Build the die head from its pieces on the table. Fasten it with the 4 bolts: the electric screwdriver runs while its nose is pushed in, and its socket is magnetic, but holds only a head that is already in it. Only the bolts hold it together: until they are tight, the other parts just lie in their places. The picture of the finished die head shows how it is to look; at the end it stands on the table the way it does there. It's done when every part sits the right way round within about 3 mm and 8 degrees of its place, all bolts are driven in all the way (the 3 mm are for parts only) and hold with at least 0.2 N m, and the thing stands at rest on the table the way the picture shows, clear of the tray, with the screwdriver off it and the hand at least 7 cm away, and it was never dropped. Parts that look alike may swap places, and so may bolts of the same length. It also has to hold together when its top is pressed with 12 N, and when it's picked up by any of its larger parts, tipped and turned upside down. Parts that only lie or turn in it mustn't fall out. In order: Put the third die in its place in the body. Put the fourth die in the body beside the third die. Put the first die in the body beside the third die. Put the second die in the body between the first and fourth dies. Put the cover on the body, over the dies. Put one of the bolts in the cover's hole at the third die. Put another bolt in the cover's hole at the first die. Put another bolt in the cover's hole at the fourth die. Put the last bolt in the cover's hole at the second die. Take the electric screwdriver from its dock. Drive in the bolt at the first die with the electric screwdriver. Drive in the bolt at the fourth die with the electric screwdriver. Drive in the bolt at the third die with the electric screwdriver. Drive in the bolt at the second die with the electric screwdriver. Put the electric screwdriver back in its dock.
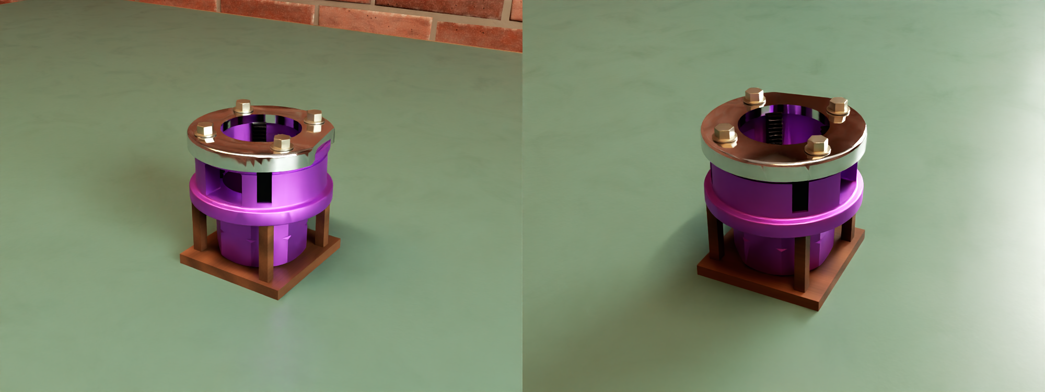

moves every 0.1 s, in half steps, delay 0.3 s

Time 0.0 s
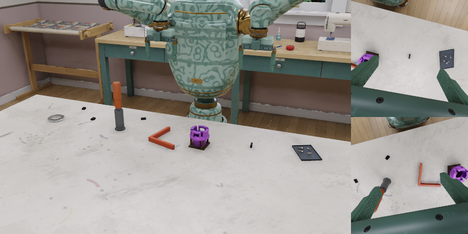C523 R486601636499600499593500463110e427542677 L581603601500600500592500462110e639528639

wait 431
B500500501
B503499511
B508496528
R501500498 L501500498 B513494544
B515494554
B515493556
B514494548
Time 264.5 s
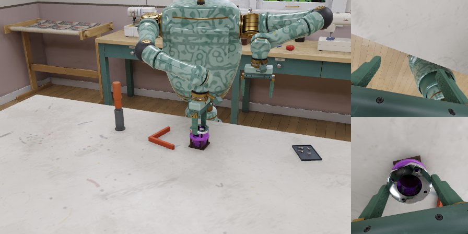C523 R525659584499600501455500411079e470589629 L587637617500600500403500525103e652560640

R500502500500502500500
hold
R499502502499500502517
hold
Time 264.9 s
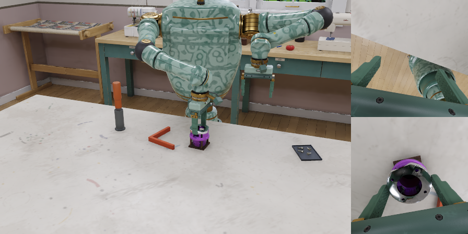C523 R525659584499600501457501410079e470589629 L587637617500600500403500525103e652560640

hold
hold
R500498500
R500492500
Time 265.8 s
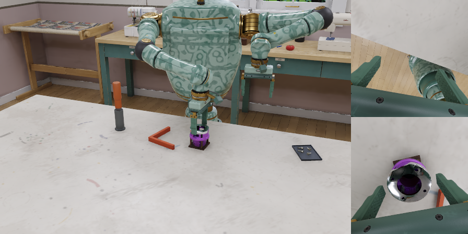C523 R525658584498600501457500410096e470588629 L587637617500600500403500525103e652560640

R500498500
hold
hold
hold
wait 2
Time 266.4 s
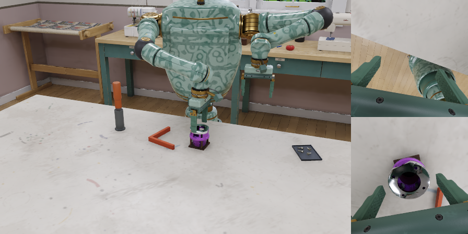C523 R525656584498600501457500410096e470587628 L587637617500600500403500525103e652560640

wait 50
R499494502 L503502497500500500490
R497478503 L514510486500496500500e508520506
R486460507 L527518470500494500479e515536511
R460452523 L542530455500490500500e518544514
R433452537 L554540442498486499478
R419452545 L559544435498486499500
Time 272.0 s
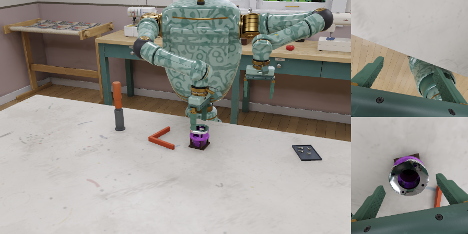C523 R524652585498600501457500410096e467585628 L590639614500600500403500523072e654564641

R415452549 L562544433498486499480
R415454549 L565546431498484499500
R414454547 L564546429498484499500
R415454545 L563544431498484499500
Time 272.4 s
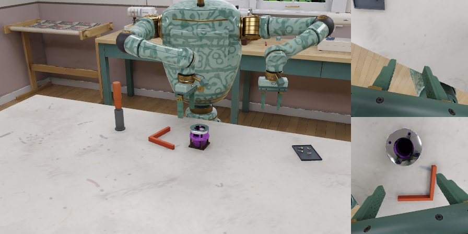C523 R510643592498600500457499410096e452580629 L601647602500600501401500514036e656569643

R416452548 L563544431498484499500
R417452550 L564546429498486499500
R418454548 L564544429498486499500e471516466
R421456545e437480565 L558542433496486498500
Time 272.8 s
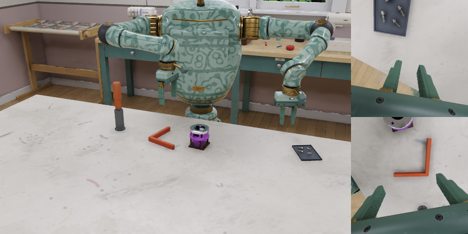C523 R492633602499600500457499410096e432573638 L615657587500600501400500502030e655573641

R427460541 L550538441496486498500
R446474532 L537530457498490499500
R466484519 L522518472498494499500
R484490508 L511508485
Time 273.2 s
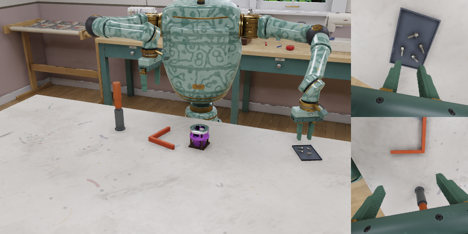C523 R475622612499600500457499410096e416567651 L628667572500600501400500491030e649577633

R494496504
hold
hold
hold
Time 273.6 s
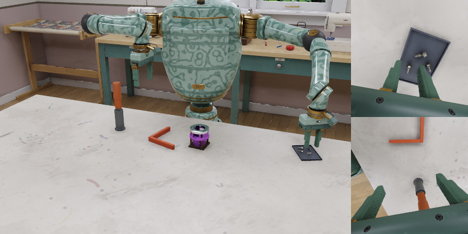C523 R468619616498600501457500410096e410565659 L632671567500600501401501487030e644581629

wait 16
L502500501500500500496
L502504501500498500500
L499508502500498500492
L497508501500498500500
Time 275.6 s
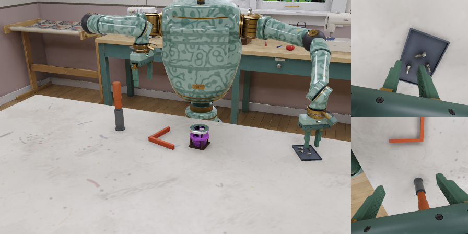C523 R468619616498600501457500410096e410565658 L633671567501600500401501487030e644581629

L498508499498496499500
L500508500
L502508501
L502508501
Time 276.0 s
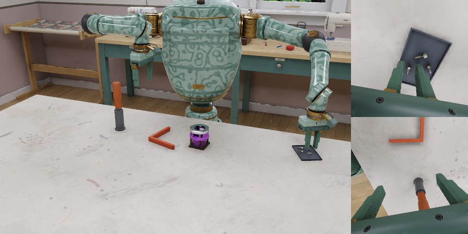C523 R468619616498600501457500410096e410565658 L632673567501600500401501485022e644582629

L499508502500500500503
hold
L500502500499500502495
L500502500
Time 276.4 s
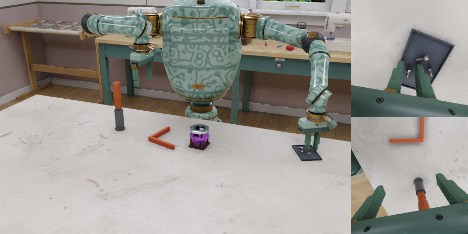C523 R468619616498600501457500410096e410565658 L632675567501600500401501484025e643583629

L497500501500500500500
hold
hold
hold
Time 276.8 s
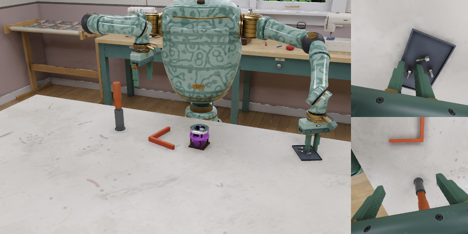C523 R468619616498600501457500410096e410565658 L633675567501600500401500484020e643584629

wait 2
L500498500500500500480
hold
L500500500
hold
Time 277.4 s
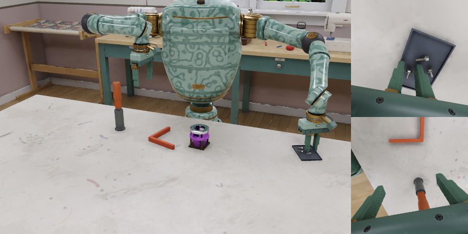C523 R468619616498600501457500410096e410565658 L632675567501600500401501484012e643583628

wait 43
L497492501499500502500
L490478503497500501500
L472466504493502501500
L441470508488504502500
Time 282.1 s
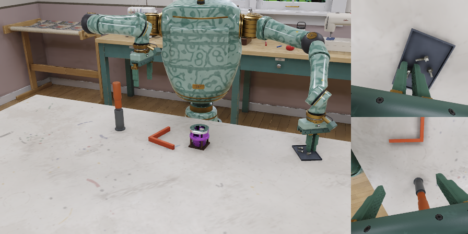C523 R468619616498600501457500410096e410565658 L632675567501600500401501484011e643583629

L415474508484508502500
L403476510480508502500
L400474513477508504500e502480501
L399474515479508504500
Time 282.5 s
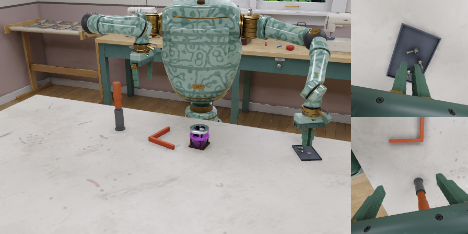C523 R468619616498600501457500410096e410565658 L623669568500600493401499487011e646579631

L400474513479508504500
L399478510478508502500
L400478511478510502500
L400478513478508502500
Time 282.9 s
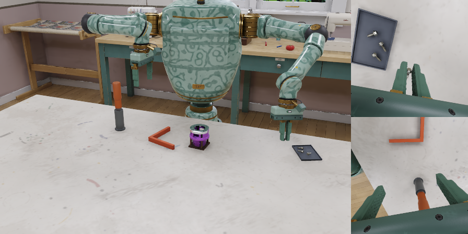C523 R468619616498600501457500410096e410565658 L601664570497597477400495493011e645576630

L400476513478508502500
L399476510478508500500e449498462
L399476510478508500500
L399476510478508500500
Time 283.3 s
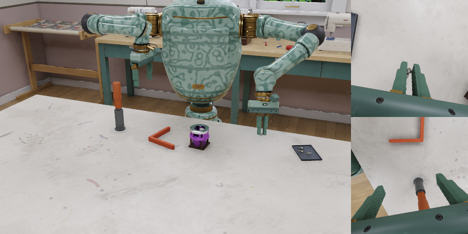C523 R468619616498600501457500410096e410565658 L579659573494592461400494501011e638576624

L398476512478506500500
L400476513478506500500
L400476511477508499500
L399476510477508499500
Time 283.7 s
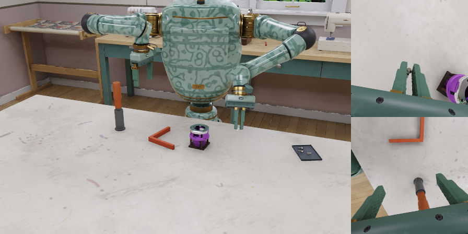C523 R468619616498600501457500410096e410565658 L557653575492584447400495507011e624577615

L400480511477506499500e403506478
L405484511478506500500
L421492509483504499500
L452506506487502499500
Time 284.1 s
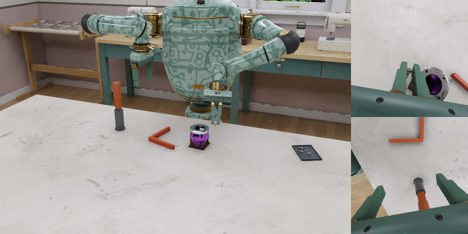C523 R468619616498600501457500410096e410565658 L534648577489574434401498513011e604579609

L479514504494502500500
hold
L499502502
hold
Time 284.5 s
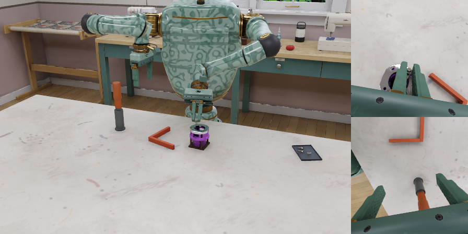C523 R468619616498600501457500410096e410565658 L520648578488566426401500515011e592581608

hold
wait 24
L499502497
L495504496499502497500
L495506496
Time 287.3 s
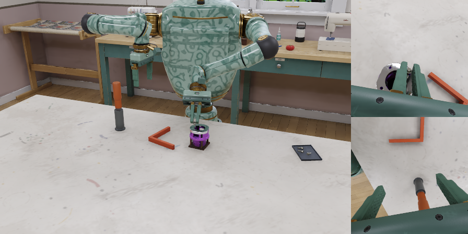C523 R468619616498600501457500410096e410565658 L519649579488566426401500516011e591582608

L495506496
L494506493501500498500
L494506493
L495504496499502497500
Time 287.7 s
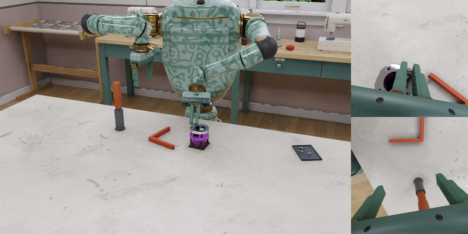C523 R468619616498600501457500410096e410565658 L518650577488566426401501517011e590583609

hold
L500500500
L499502502
L499504502497500501500
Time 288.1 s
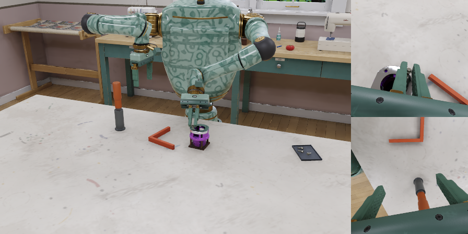C523 R468619616498600501457500410096e410565658 L517652576489566426402503518011e589584609

L502504501492500503500
L501502503484500502500
L501500503475500503500
L500498504470500505500
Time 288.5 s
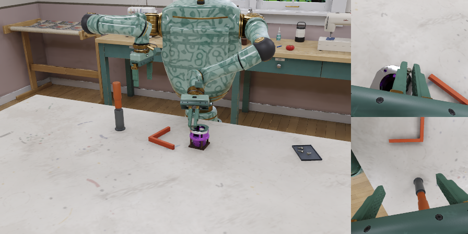C523 R468619616498600501457500410096e410565658 L517652576488564424402502518011e588585609

L500500506470500505500
L501500507470500505500
L500502506470500505500
L500502506472500506500
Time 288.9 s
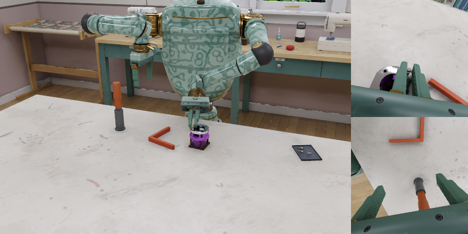C523 R468619616498600501457500410096e410565658 L518652577486546412402503517011e587591610

L500500506472500506500e488532513
L500502504479500504500
L500504504486500503500
L499506502
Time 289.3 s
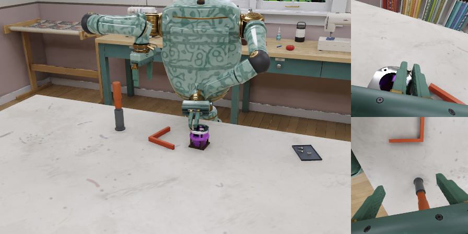C523 R468619616498600501457500410096e410565658 L518652578485526405401503516011e585599613

hold
hold
L500500500
hold
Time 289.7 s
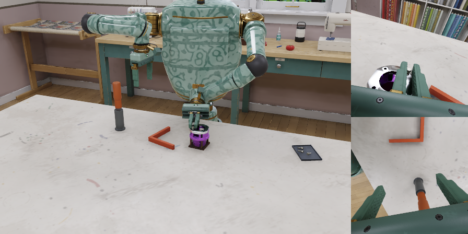C523 R468619616498600501457500410096e410565659 L518653579485519403401503516011e584602614

hold
hold
L500500500500500500514
L500500500500500500508
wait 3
